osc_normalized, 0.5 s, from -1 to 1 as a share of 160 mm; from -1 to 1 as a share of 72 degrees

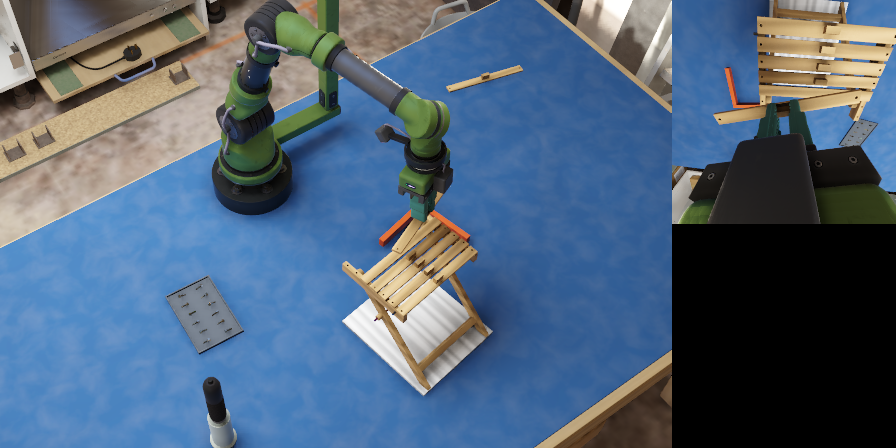R 406 119 271, 7 1 -100, 40 -91 2, 17. Camera 1139 -574 1605, -48 33 -81, 57 82 0

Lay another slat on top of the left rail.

[-0.042, -0.306, -0.197, 0.013, 0.040, -0.175, 1.00]
